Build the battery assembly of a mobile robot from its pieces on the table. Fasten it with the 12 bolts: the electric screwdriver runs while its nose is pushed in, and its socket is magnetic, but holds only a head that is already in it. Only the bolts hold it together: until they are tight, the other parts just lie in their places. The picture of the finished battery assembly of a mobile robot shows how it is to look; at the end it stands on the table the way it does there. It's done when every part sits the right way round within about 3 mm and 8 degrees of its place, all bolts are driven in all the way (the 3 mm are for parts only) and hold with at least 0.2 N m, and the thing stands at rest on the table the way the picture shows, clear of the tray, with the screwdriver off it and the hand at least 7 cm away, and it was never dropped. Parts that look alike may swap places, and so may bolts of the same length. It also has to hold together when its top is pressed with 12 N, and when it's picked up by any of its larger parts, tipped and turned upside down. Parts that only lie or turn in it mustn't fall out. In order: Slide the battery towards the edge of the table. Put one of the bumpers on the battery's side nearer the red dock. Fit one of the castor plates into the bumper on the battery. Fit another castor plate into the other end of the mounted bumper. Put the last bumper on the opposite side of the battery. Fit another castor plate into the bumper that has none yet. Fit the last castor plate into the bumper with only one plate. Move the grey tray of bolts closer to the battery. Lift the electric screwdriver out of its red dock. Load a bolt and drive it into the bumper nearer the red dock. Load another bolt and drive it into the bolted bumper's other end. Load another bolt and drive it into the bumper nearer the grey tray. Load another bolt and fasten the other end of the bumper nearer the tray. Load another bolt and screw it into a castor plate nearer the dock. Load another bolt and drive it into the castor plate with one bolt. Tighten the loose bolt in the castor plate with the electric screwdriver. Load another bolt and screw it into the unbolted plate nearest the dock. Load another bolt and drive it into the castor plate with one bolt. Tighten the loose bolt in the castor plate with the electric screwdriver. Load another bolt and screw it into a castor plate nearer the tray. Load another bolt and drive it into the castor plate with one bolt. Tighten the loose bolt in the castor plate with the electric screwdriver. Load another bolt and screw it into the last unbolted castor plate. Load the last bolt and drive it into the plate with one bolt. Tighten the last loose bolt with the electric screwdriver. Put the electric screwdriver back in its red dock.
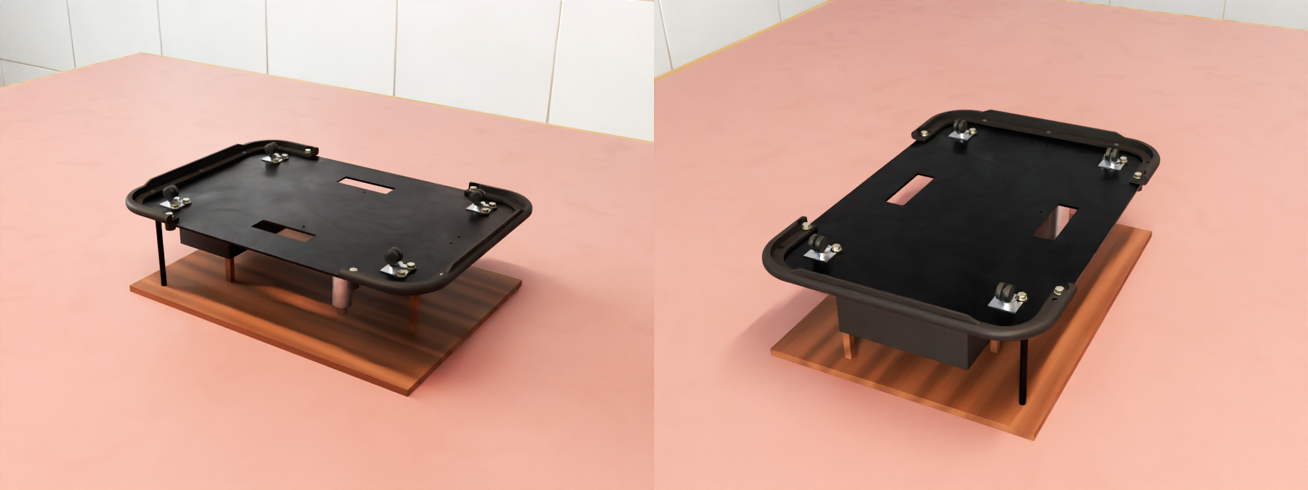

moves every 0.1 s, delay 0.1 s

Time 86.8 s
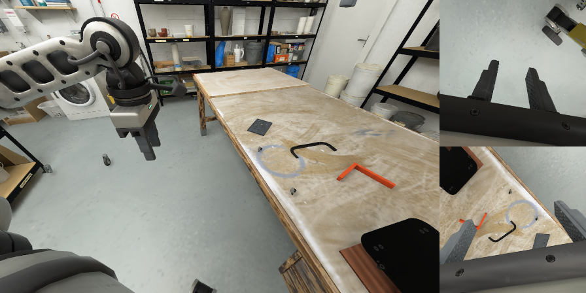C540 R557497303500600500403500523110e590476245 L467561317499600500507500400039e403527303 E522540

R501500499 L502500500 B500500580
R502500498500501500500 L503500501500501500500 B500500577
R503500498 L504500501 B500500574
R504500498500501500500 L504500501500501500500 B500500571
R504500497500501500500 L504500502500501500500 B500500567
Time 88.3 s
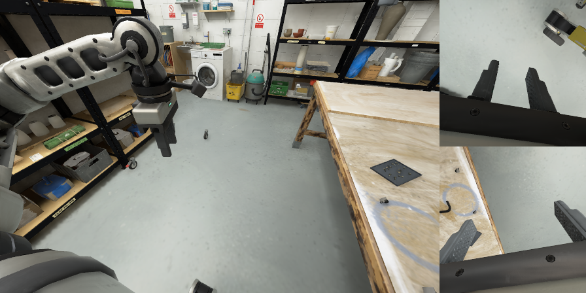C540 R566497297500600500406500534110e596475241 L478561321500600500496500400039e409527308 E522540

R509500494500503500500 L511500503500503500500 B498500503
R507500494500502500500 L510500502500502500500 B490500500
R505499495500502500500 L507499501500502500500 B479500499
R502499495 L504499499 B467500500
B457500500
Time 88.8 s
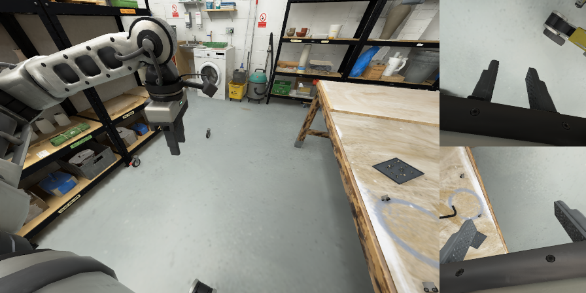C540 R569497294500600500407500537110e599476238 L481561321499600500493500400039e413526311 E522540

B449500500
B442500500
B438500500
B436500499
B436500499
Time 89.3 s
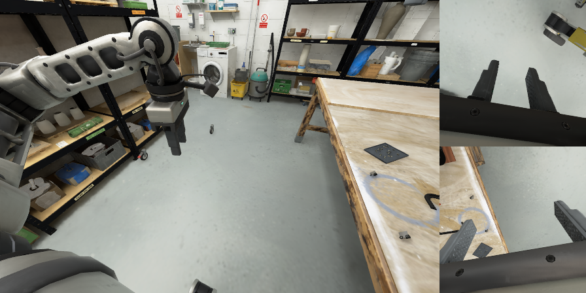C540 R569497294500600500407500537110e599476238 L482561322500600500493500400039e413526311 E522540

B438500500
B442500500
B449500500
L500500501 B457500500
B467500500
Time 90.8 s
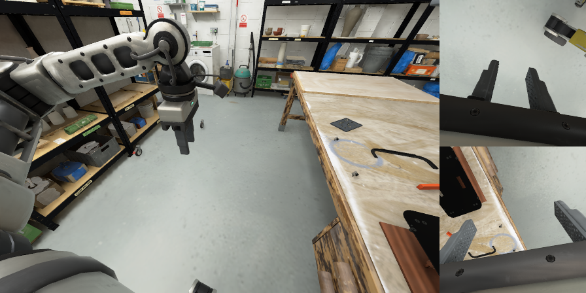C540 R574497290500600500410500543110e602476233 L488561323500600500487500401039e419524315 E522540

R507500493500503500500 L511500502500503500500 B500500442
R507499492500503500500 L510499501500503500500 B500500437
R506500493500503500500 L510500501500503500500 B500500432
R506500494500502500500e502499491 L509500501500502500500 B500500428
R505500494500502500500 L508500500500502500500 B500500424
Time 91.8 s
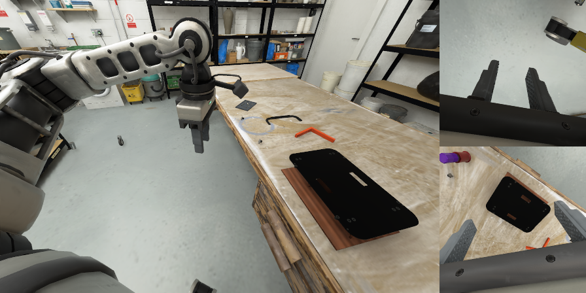C540 R579497284500600500413500550110e605476229 L496561323499600500478500402039e423524316 E522540

B500500419
R499500501 B500500420
R498500502 L498500500 B500500422
R498500502500499500500 L497500500500499500500 B500500425
R497500503 L496500500 B500500430
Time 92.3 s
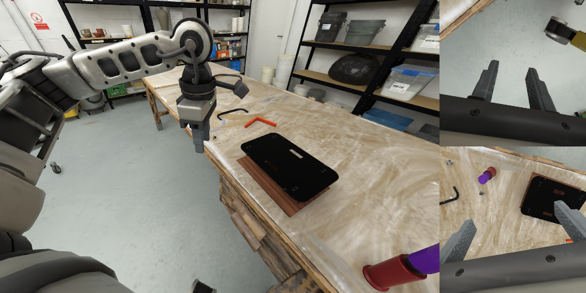C540 R579497285499600500413499550110e605476227 L496561324499600500479500402039e426524318 E522540

R496500504500498500500 L494500499500498500500 B500500434
R496500505 L493500499 B500500438
R495500505500498500500 L492500500500498500500 B500500444
R495500506500497500500 L492500499500498500500 B500500450
R494500507500497499500 L490500499500497500500 B500500457
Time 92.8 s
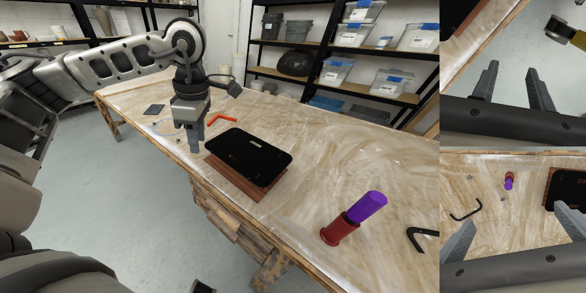C540 R577497287499600500411499546110e604476229 L492561323499600500482500402039e423524317 E522540

R493500507500497499500 L490500499500497500500 B500500464
R492500507500497500500 L489500499500497500500 B500500471
R492500508500497500500 L488500498500497500500 B500500478
R491500508500497500500 L488500498500497500500 B500500486
R491500508500497500500 L488500498500497500500 B500500493
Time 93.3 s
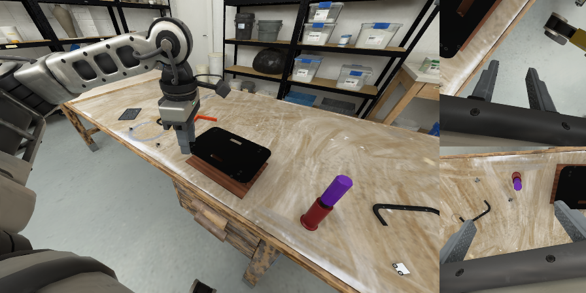C540 R572497291500600500409500541110e600475234 L486561322499600500488500401039e417525314 E522540

R491500508500497500500 L488500498500496500500
R493500507500497500500 L490500498500497500500
R495500504 L493500499500498500500
R498500502e501503506 L496500500
L499500500
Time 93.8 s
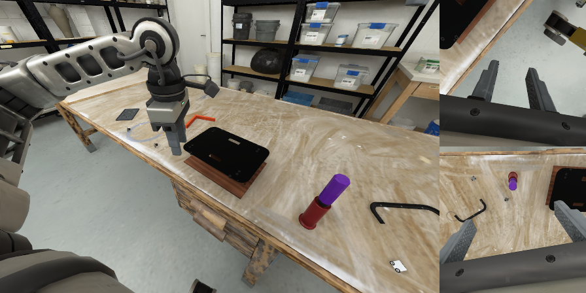C540 R569497294500600500407500538110e598475238 L481561322499600500493500400039e413525311 E522540

hold
hold
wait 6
E495500
E473498
E442495
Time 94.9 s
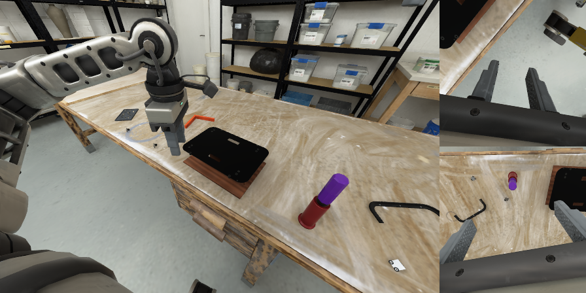C540 R567497296500600500406500535110e598476241 L479561321499600500496500400039e411525308 E520540

E411492
E396491
E401491
E427493
hold
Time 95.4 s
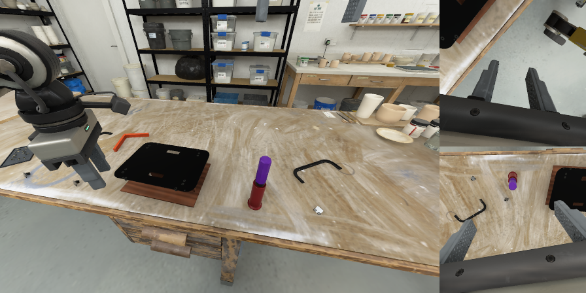C537 R528498316500600500401500487110e582477281 L439562297499600500543500410039e384526254 E493537

hold
hold
hold
hold
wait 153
R503505503500501500460
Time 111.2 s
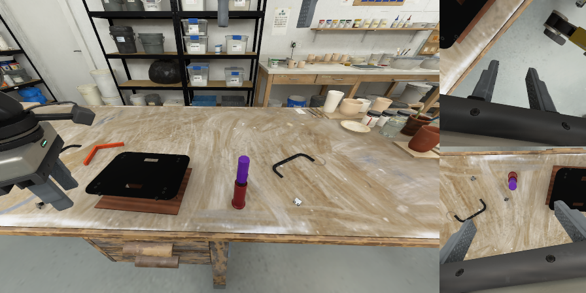C537 R523498317500600500402500481110e578477286 L434563292499600500548500412039e383527246 E489537

R508514508500505500460e509500496
R514524514500508500460
R518531517500510500470
R520535520500511500500e521513505
R520535520500512500500
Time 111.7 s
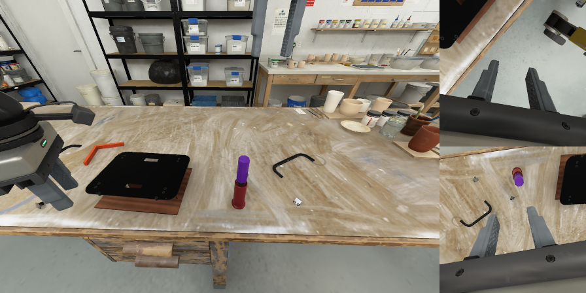C537 R531514326500600500400500498040e587481286 L434563292499600500548500412039e383527246 E489537

R520534519500512500500
R521535519500511500500
R521536520500511500500e515514503
R520535520500511500500
R519534519500511500500
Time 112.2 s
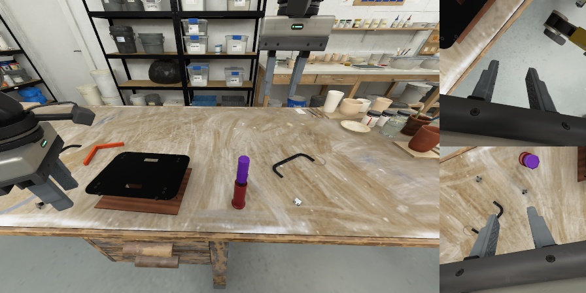C537 R541531335500600500402500518040e595489289 L434563292499600500548500412039e383526246 E489537

R519535519500512500500
R520535520501512500500
R520534520501511500500
R520534520500511500500
R520534520500511500500
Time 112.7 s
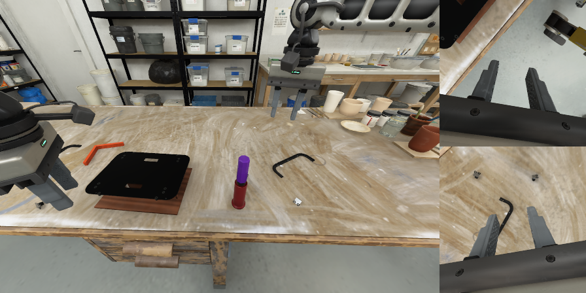C537 R552550346500600500408500539040e600498293 L434562292499600500548500412039e383526246 E489537

R520535520500512500500
R520535519501512500500
R520535519501511500500
R520534519500511500500e503521509
R520534520500511500500
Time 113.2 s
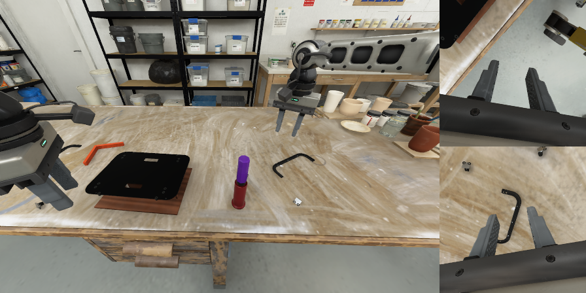C537 R563569357499600500419500558040e603508297 L435563292499600500548500412039e383527246 E489537

R520535520500511500500
R519535519501511499500
R519535520501512499500
R520535520500512500500
R520535520500511500500
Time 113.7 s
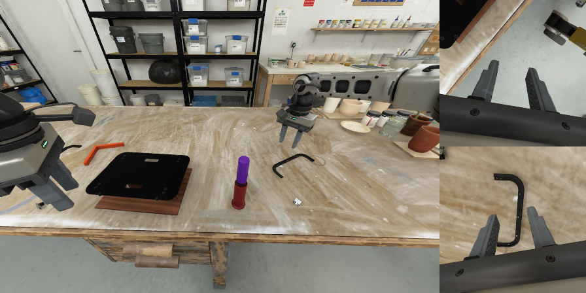C537 R574589368500600499433500575040e600519302 L435563292499600500548500412039e383527246 E489537

R519534520501511500500
R519533520501511500500
R518531518500510500500
R514526515500508500500
R509517511501506500500
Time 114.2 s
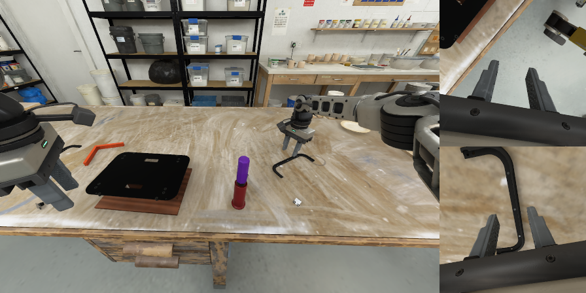C537 R584606378499600499449501586040e590533308 L434563292499600500548500412039e383527246 E489537

R504507505
hold
R500500500
hold
hold
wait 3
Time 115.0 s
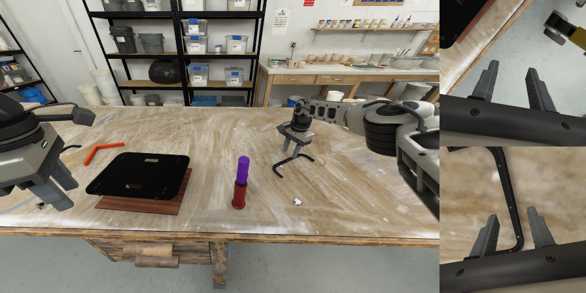C537 R585608379499600500451500587040e589535309 L435563292499600500548500412039e383527246 E489537

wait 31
R500501500500500500490
R501508500
R501517500
R501520500500501500500
R500518500
